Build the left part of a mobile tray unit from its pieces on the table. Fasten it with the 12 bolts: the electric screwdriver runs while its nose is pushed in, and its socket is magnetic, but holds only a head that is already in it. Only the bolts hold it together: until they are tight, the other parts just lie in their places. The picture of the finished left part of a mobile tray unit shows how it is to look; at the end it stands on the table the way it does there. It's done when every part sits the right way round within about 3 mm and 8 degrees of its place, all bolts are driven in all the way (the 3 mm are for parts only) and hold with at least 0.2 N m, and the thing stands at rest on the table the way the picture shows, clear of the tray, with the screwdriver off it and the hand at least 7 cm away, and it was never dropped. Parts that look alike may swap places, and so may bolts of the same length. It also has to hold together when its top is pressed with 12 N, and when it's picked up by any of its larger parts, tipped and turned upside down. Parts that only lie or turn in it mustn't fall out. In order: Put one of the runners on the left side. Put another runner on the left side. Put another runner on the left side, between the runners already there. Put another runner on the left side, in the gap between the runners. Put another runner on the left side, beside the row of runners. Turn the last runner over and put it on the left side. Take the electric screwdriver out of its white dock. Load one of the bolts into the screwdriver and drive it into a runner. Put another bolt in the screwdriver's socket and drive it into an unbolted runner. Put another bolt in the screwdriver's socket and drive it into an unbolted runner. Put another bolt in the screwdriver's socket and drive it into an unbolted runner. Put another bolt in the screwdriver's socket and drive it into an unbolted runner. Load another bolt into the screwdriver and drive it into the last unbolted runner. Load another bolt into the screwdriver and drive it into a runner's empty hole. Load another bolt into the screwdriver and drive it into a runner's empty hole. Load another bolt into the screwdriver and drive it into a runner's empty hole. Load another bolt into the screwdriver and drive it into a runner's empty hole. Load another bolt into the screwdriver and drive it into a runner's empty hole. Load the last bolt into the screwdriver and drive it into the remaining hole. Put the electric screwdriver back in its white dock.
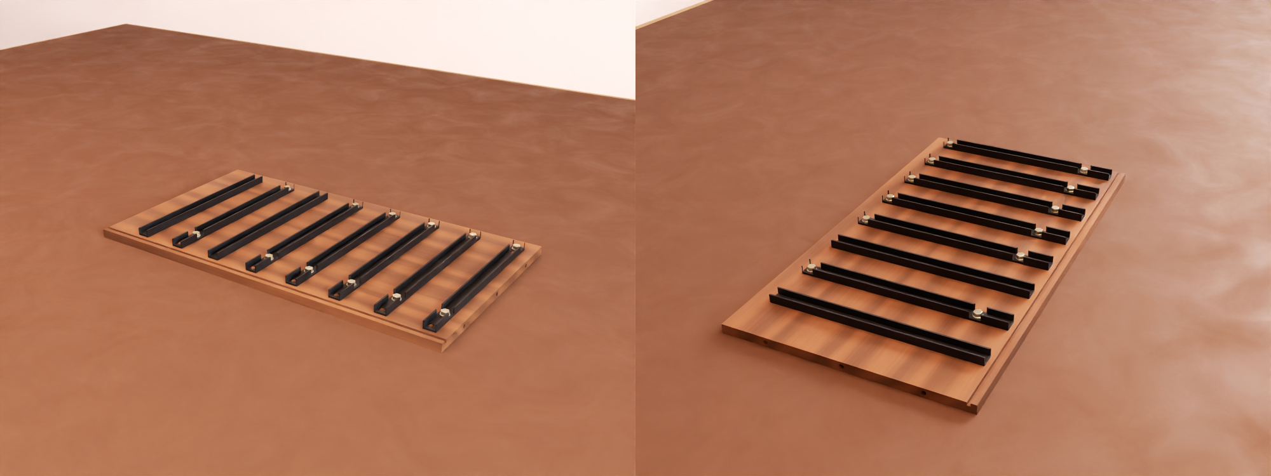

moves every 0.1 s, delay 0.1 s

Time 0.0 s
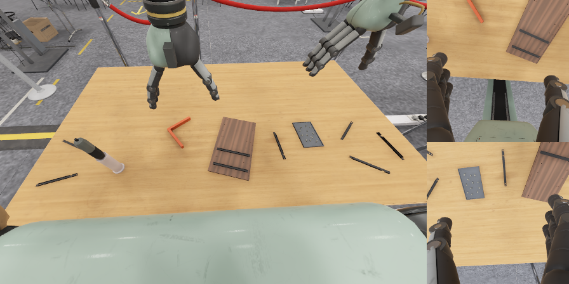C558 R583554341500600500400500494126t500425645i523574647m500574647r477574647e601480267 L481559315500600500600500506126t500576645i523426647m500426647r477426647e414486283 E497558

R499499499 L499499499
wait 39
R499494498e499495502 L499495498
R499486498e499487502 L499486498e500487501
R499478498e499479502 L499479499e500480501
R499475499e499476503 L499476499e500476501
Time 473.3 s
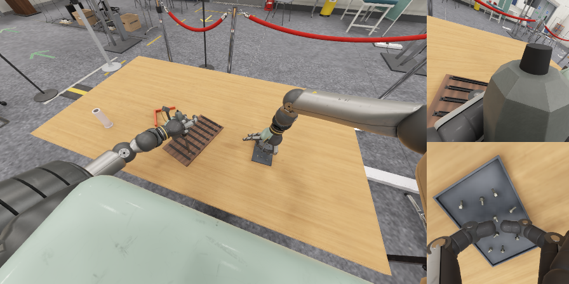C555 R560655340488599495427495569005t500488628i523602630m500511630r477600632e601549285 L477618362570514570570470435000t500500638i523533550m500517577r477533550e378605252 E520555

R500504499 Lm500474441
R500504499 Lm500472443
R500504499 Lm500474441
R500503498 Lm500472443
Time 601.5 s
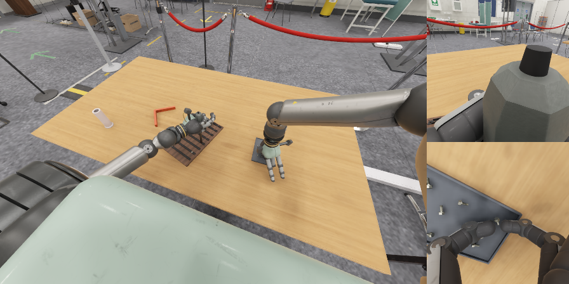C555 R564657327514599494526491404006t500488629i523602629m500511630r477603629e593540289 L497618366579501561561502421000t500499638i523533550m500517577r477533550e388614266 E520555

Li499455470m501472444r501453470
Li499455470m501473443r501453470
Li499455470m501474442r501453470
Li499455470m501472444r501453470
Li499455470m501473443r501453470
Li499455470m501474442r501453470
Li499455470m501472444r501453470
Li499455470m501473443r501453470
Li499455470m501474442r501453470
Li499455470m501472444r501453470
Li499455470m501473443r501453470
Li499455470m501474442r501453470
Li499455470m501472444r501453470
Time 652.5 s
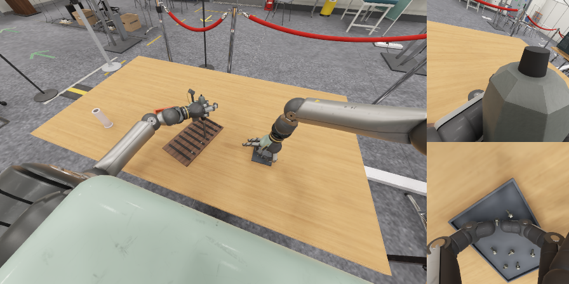C555 R559657332488599496432495573006t500488628i523603629m500511631r477602629e605549282 L501620385583515553555468423000t500498638i523533550m500516577r477533549e400616283 E520555

L501502499i498455470m502473444r502453470
L501502499i498455470m502473444r502453470
L500502499i498455470m502473444r502453470
L500498498i498455470m502473444r502453470
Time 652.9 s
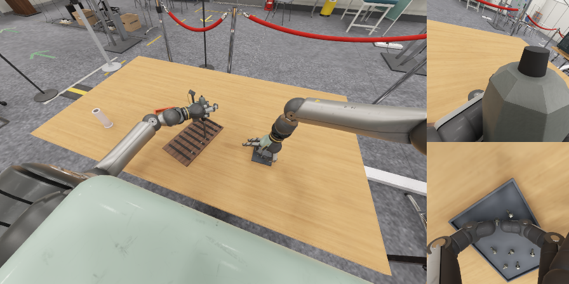C555 R559657332488599496432495573006t500488629i523603629m500511631r477602629e605549282 L501621385583515553555468423000t500498638i523533550m500516577r477533549e401617283 E520555

Rt500499500 Li498455470m502473444r502453470
Li498455470m502473444r502453470
Li498455470m502473444r502453470
Li498455470m502473444r502453470
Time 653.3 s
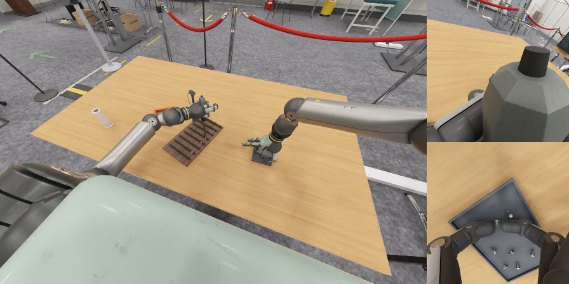C555 R559657332488599496432495573006t500487629i523603629m500511631r477602629e605549282 L501621385583516553555468423000t500498638i523533550m500516577r477533549e400617283 E520555

L501498499i498455470m502473444r502453470
Li498455470m502473444r502453470
Li498455470m502473444r502453470
Li498455470m502473444r502453470
Li498455470m502473444r502453470
Li498455470m502473444r502453470
Li498455470m502473444r502453470
Li498455470m502473444r502453470
Li498455470m502473444r502453470
Li498455470m502473444r502453470
Li498455470m502473444r502453470
Li498455470m502473444r502453470
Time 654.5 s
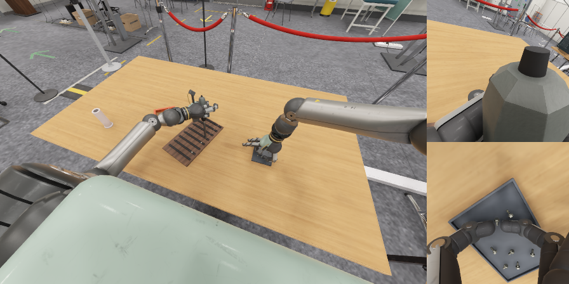C555 R559657332488599496432495573006t500487629i523603629m500511631r477602629e605549282 L501621385583515553555468423000t500498638i523533550m500516577r477533549e401617283 E520555

Rt500499501 Li498455470m502473444r502453470
Li498455470m502473444r502453470
Li498455470m502473444r502453470
Li498455470m502473444r502453470
Li498455470m502473444r502453470
Li498455470m502473444r502453470
Li498455470m502473444r502453470
Li498455470m502473444r502453470
Li498455470m502473444r502453470
Li498455470m502473444r502453470
Li498455470m502473444r502453470
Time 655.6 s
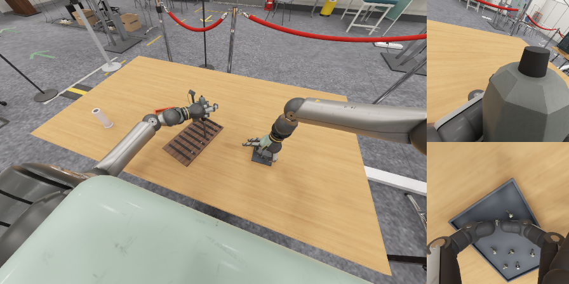C555 R559657332488599496432495573006t500487629i523603629m500511631r477602629e605549282 L501621385583515553555468423000t500498638i523533550m500516577r477533549e401617283 E520555

Rt500500501 Li498455470m502473444r502453470
Li498455470m502473444r502453470
Li498455470m502473444r502453470
Li498455470m502473444r502453470
Li498455470m502473444r502453470
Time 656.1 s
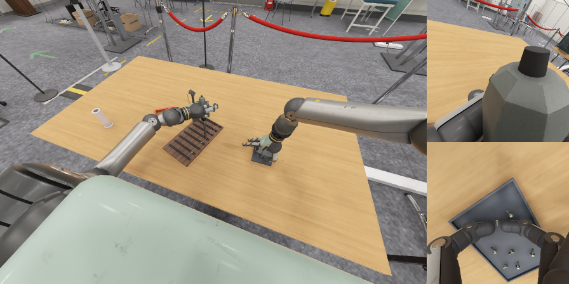C555 R559657332488599496432495573006t500488629i523603629m500511631r477602629e605549282 L501621385583515553555468423000t500498638i523533550m500516577r477533549e401617283 E520555

Li498455470m502473444r502453470
Li498455470m502473444r502453470
Li498455470m502473444r502453470
Rt500499500 Li498455470m502473444r502453470
Li498455470m502473444r502453470
Lt500484491i498455470m502473444r502453470
Li498455470m502473444r502453470
Li498455470m502473444r502453470
Li498455470m502473444r502453470
Lt500485493i498455470m502473444r502453470
Li498455470m502473444r502453470
Li498455470m502473444r502453470
Li498455470m502473444r502453470
Lt500485493i498455470m502473444r502453470
Li498455470m502473444r502453470
Li498455470m502473444r502453470
Li498455470m502473444r502453470
Li498455470m502473444r502453470
Li498455470m502473444r502453470
Li498455470m502473444r502453470
Li498455470m502473444r502453470
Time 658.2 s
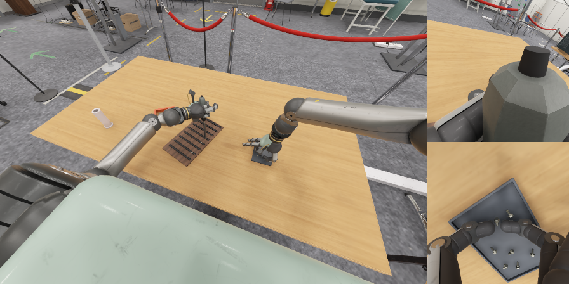C555 R559657332488599496432495573006t500487629i523603629m500511631r477602629e605549282 L501621385583515553555468423000t500497638i523533550m500516577r477533549e401617283 E520555

Li498455470m502473444r502453470
Rt500500501 Li498455470m502473444r502453470
Li498455470m502473444r502453470
Li498455470m502473444r502453470
Li498455470m502473444r502453470
Rt500499501 Lt500485493i498455470m502473444r502453470
Li498455470m502473444r502453470
Li498455470m502473444r502453470
Li498455470m502473444r502453470
Li498455470m502473444r502453470
Li498455470m502473444r502453470
Li498455470m502473444r502453470
Li498455470m502473444r502453470
Li498455470m502473444r502453470
Rt500499500 Li498455470m502473444r502453470
Li498455470m502473444r502453470
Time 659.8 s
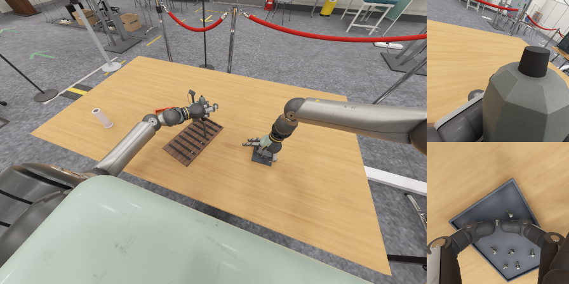C555 R559657332488599496432495573006t500487629i523603629m500511631r477602629e605549282 L501621385583515553555468423000t500498638i523533550m500516577r477533549e401617283 E520555

Li498455470m502473444r502453470
Li498455470m502473444r502453470
Li498455470m502473444r502453470
Li498455470m502473444r502453470
Li498455470m502473444r502453470
Li498455470m502473444r502453470
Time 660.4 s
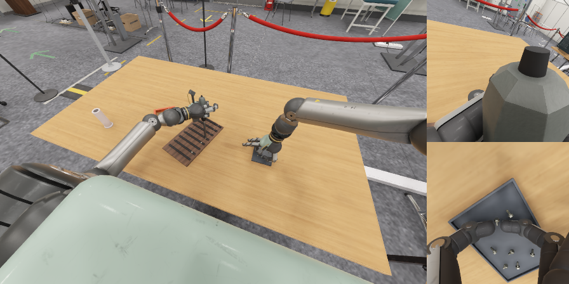C555 R559657332488599496432495573006t500487629i523603629m500511631r477602629e605549282 L501621385583515553555468423000t500498638i523533550m500516577r477533549e401617283 E520555

Li498455470m502473444r502453470
Li498455470m502473444r502453470
Li498455470m502473444r502453470
Li498455470m502473444r502453470
Li498455470m502473444r502453470
Li498455470m502473444r502453470
Rt500500501 Li498455470m502473444r502453470
Lt500484492i498455470m502473444r502453470
Li498455470m502473444r502453470
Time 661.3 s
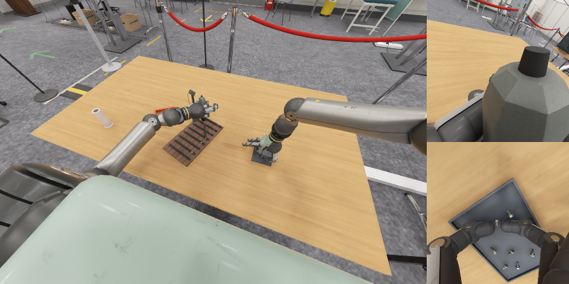C555 R559657332488599496432495573006t500487629i523603629m500511631r477602629e605549282 L501621385583515553555468423000t500498638i523533550m500516577r477533549e401617283 E520555

Li498455470m502473444r502453470
Li498455470m502473444r502453470
Li498455470m502473444r502453470
Li498455470m502473444r502453470
Li498455470m502473444r502453470
Li498455470m502473444r502453470
Li498455470m502473444r502453470
Li498455470m502473444r502453470
Li498455470m502473444r502453470
Rt500499500 Li498455470m502473444r502453470
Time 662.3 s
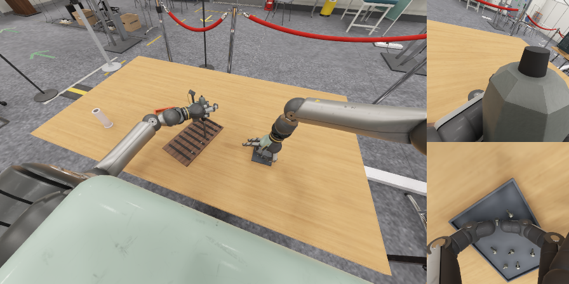C555 R559657332488599496432495573006t500488629i523603629m500511631r477602629e605549282 L501621385583515553555468423000t500498638i523533550m500516577r477533549e401617283 E520555

Li498455470m502473444r502453470
Li498455470m502473444r502453470
Li498455470m502473444r502453470
Li498455470m502473444r502453470
Li498455470m502473444r502453470
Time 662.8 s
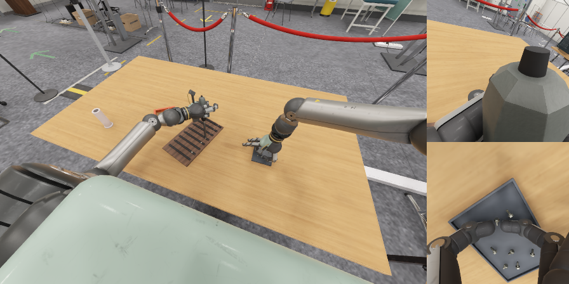C555 R559657332488599496432495573006t500487629i523603629m500511631r477602629e605549282 L501621385583515553555468423000t500498638i523533550m500516577r477533549e401617283 E520555

Li498455470m502473444r502453470
Li498455470m502473444r502453470
Li498455470m502473444r502453470
Li498455470m502473444r502453470
Rt500500501 Li498455470m502473444r502453470
Li498455470m502473444r502453470
Li498455470m502473444r502453470
Li498455470m502473444r502453470
Li498455470m502473444r502453470
Li498455470m502473444r502453470
Li498455470m502473444r502453470
Lt500484491i498455470m502473444r502453470
Li498455470m502473444r502453470
Li498455470m502473444r502453470
Li498455470m502473444r502453470
Lt500485493i498455470m502473444r502453470
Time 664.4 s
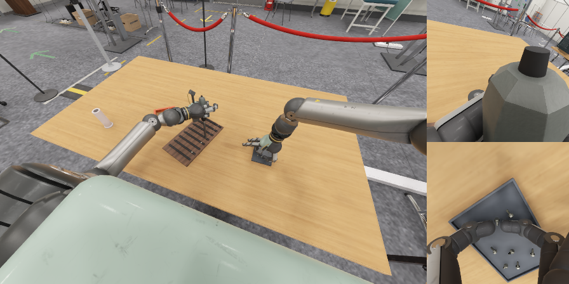C555 R559657332488599496432495573006t500487629i523603629m500511631r477602629e605549282 L501621385583515553555468423000t500497637i523533550m500516577r477533549e401617283 E520555

Li498455470m502473444r502453470
Li498455470m502473444r502453470
Rt500499500 Li498455470m502473444r502453470
Li498455470m502473444r502453470
Li498455470m502473444r502453470
Lt500485493i498455470m502473444r502453470
Li498455470m502473444r502453470
Li498455470m502473444r502453470
Li498455470m502473444r502453470
Li498455470m502473444r502453470
Li498455470m502473444r502453470
Li498455470m502473444r502453470
Rt500500501 Li498455470m502473444r502453470
Li498455470m502473444r502453470
Li498455470m502473444r502453470
Li498455470m502473444r502453470
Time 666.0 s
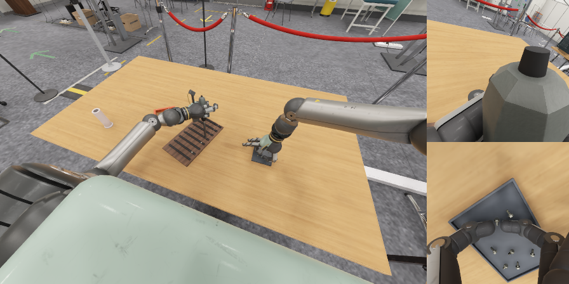C555 R559657332488599496432495573006t500487629i523603629m500511631r477602629e605549282 L501621385583515553555468423000t500498638i523533550m500516577r477533549e401617283 E520555

Li498455470m502473444r502453470
Li498455470m502473444r502453470
Li498455470m502473444r502453470
Li498455470m502473444r502453470
Li498455470m502473444r502453470
Li498455470m502473444r502453470
Li498455470m502473444r502453470
Li498455470m502473444r502453470
Rt500499500 Li498455470m502473444r502453470
Li498455470m502473444r502453470
Li498455470m502473444r502453470
Li498455470m502473444r502453470
Li498455470m502473444r502453470
Li498455470m502473444r502453470
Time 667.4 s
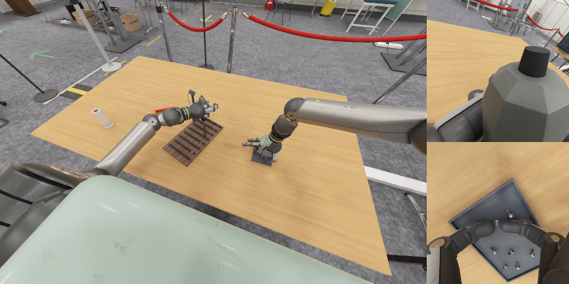C555 R559657332488599496432495573006t500487629i523603629m500511631r477602629e605549282 L501621385583515553555468423000t500498638i523533550m500516577r477533549e401617283 E520555

Li498455470m502473444r502453470
L501498500t500485493i498455470m502473444r502453470
L500499501i498455470m502473444r502453470
Li498455470m502473444r502453470
L500498500i498455470m502473444r502453470
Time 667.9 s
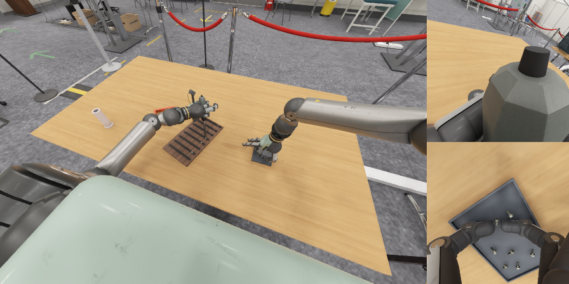C555 R559657332488599496432495573006t500487629i523603629m500511631r477602629e605549282 L501621386583515553555468423000t500498638i523533550m500516577r477533549e401617283 E520555

Rt500500501 Li498455470m502473444r502453470
L501495493504499502500i498455470m502473444r502453470
L503491484511499503500i498455470m502473444r502453470
L504488478515500503500i498455470m502473444r502453470
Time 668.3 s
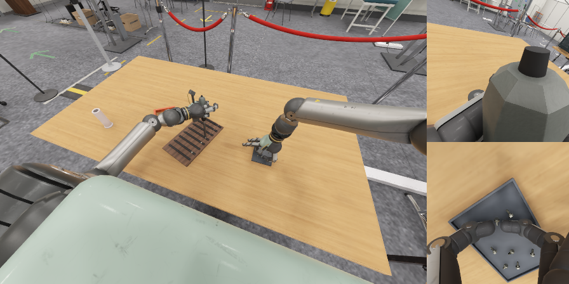C555 R559657332488599495432495573006t500487629i523603629m500511631r477602629e605549282 L501621385583515554556471422000t500498638i523533550m500516577r477533549e400617282 E520555

L504489477516500503500i498455470m502473444r502453470
L504491477515500503500i498455470m502473444r502453470
L505494477515500503500i498455470m502473444r502453470
Rt500500499 L504496483511500502500i498455470m502473444r502453470
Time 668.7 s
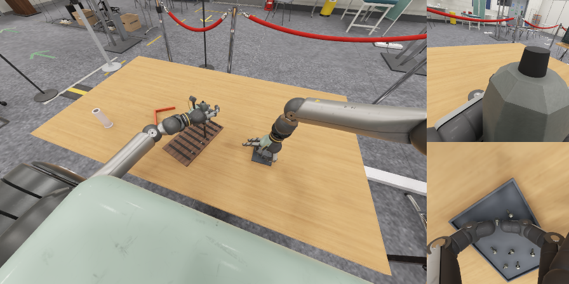C555 R559657332488599496432495573006t500487629i523603629m500511631r477602629e605549282 L503616375582504556557494418000t500498638i523533550m500516577r477533549e398619274 E520555

Rt500500499 L502499492i498455470m502473444r502453470
Rt500500499 Li498455470m502473444r502453470
Rt500500501 L500501499i498455470m502473444r502453470
Rt500500501 Li498455470m502473444r502453470
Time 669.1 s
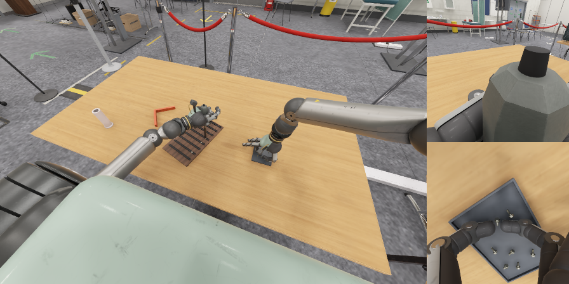C555 R559658332488599496432495573006t500488628i523603629m500511631r477602629e605549282 L503615372582502557557501418000t500498638i523533550m500516577r477533549e397619271 E520555

Li498455470m502473444r502453470
Li498455470m502473444r502453470
Li498455470m502473444r502453470
Lt500484492i498455470m502473444r502453470
Rt500499500 L500499499i498455470m502473444r502453470
L501497498i498455470m502473444r502453470
L501495498i498455470m502473444r502453470
L500492498i498455470m502473444r502453470
L500494503497501499500i498455470m502473444r502453470
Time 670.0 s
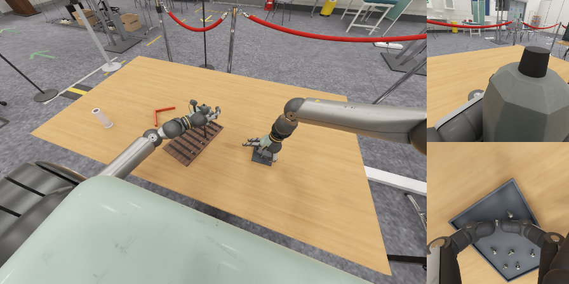C555 R559657332488599496432495573006t500487629i523603629m500511631r477602629e605549282 L503614372582501557557501418000t500498638i523533550m500516577r477533549e397619270 E520555

L499498510492501499500i498455470m502473444r502453470
L498503519486500498500i498455470m502473444r502453470
L496508526480500498500i498455470m502473444r502453470
L496509524479500498500i498455470m502473444r502453470
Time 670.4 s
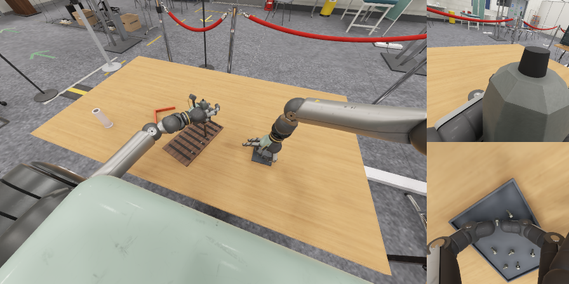C555 R559657332488599496432495573006t500487629i523603629m500511631r477602629e605549282 L503615378583507556556486418000t500498638i523533550m500516577r477533549e398619275 E520555

L496508518483500498500i498455470m502473444r502453470
L498505509490500499500i498455470m502473444r502453470
Rt500500501 L500501502i498455470m502473444r502453470
Li498455470m502473444r502453470
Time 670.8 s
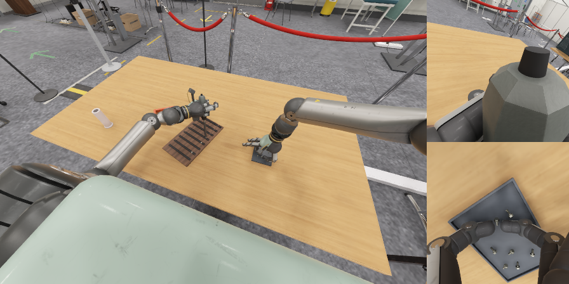C555 R559657332488599496432495573006t500487629i523603629m500511631r477602629e605549282 L501619385583515553555468423000t500498638i523533550m500516577r477533549e401617282 E520555

Li498455470m502473444r502453470
L500498499i498455470m502473444r502453470
Li498455470m502473444r502453470
Li498455470m502473444r502453470
Li498455470m502473444r502453470
Li498455470m502473444r502453470
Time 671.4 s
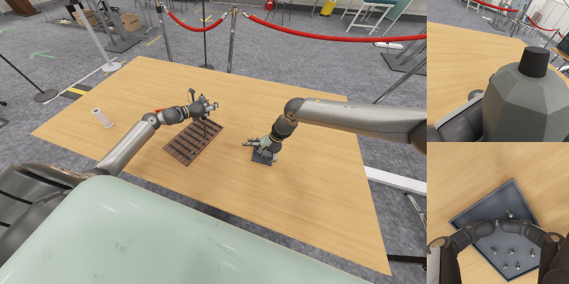C555 R559657332488599496432495573006t500487629i523603629m500511631r477602629e605549282 L501619385583515553555468423000t500498638i523533550m500516577r477533549e401617283 E520555

Li498455470m502473444r502453470
Lt500484491i498455470m502473444r502453470
Li498455470m502473444r502453470
Li498455470m502473444r502453470
Li498455470m502473444r502453470
Li498455470m502473444r502453470
Lt500485493i498455470m502473444r502453470
Li498455470m502473444r502453470
Li498455470m502473444r502453470
Lt500485493i498455470m502473444r502453470
Li498455470m502473444r502453470
Li498455470m502473444r502453470
Li498455470m502473444r502453470
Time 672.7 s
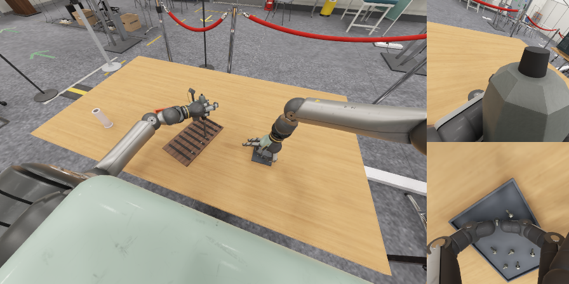C555 R559657332488599496432495573006t500487629i523603629m500511631r477602629e605549282 L501619385583515553555468423000t500497638i523533550m500516577r477533549e401617283 E520555

Li498455470m502473444r502453470
Li498455470m502473444r502453470
Lt500485493i498455470m502473444r502453470
Rt500500499 Li498455470m502473444r502453470
Rt500500499 Li498455470m502473444r502453470
Rt500500499 Li498455470m502473444r502453470
Rt500500501 Li498455470m502473444r502453470
Rt500500501 Li498455470m502473444r502453470
Li498455470m502473444r502453470
Li498455470m502473444r502453470
Li498455470m502473444r502453470
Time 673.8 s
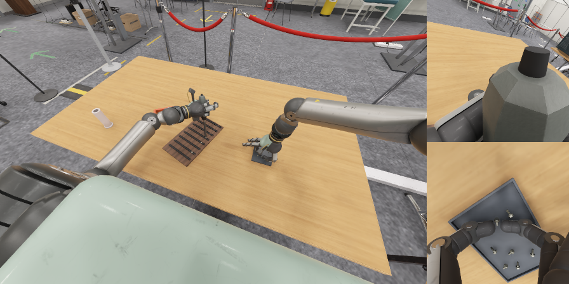C555 R559657332488599496432495573006t500488629i523603629m500511631r477602629e605549282 L501619385583515553555468423000t500498638i523533550m500516577r477533549e401617283 E520555

Li498455470m502473444r502453470
Li498455470m502473444r502453470
Li498455470m502473444r502453470
Rt500499500 Li498455470m502473444r502453470
Li498455470m502473444r502453470
Li498455470m502473444r502453470
Li498455470m502473444r502453470
Li498455470m502473444r502453470
Rt500500501 Li498455470m502473444r502453470
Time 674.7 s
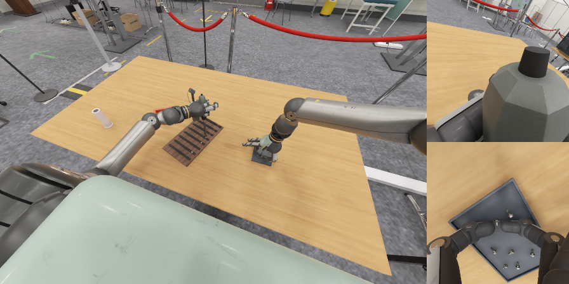C555 R559657332488599496432495573006t500487629i523603629m500511631r477602629e605549282 L501619385583515553555468423000t500498638i523533550m500516577r477533549e401617283 E520555

Li498455470m502473444r502453470
Li498455470m502473444r502453470
Li498455470m502473444r502453470
Li498455470m502473444r502453470
Li498455470m502473444r502453470
Li498455470m502473444r502453470
Lt500484492i498455470m502473444r502453470
Li498455470m502473444r502453470
Li498455470m502473444r502453470
Li498455470m502473444r502453470
Li498455470m502473444r502453470
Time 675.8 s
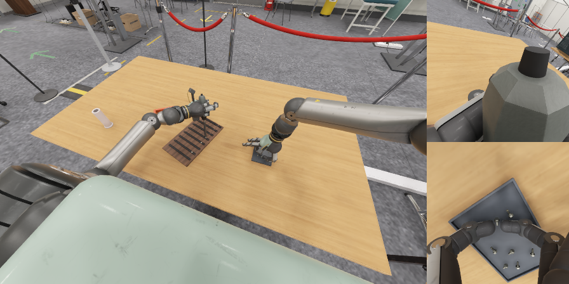C555 R559657332488599496432495573006t500487629i523603629m500511631r477602629e605549282 L501619385583515553555468423000t500498638i523533550m500516577r477533549e401617283 E520555

Li498455470m502473444r502453470
Li498455470m502473444r502453470
Li498455470m502473444r502453470
Li498455470m502473444r502453470
Rt500499500 Li498455470m502473444r502453470
Li498455470m502473444r502453470
Li498455470m502473444r502453470
Li498455470m502473444r502453470
Li498455470m502473444r502453470
Li498455470m502473444r502453470
Li498455470m502473444r502453470
Rt500500501 Li498455470m502473444r502453470
